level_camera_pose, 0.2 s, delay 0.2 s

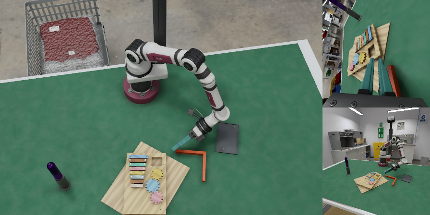R 48 1442 639, -75 54 -38, 24 76 60, 9. Camera 1504, -1 87 50, 100 1 0
R512861410425554462524576560009

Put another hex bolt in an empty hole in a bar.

R523862414430564469557577529010
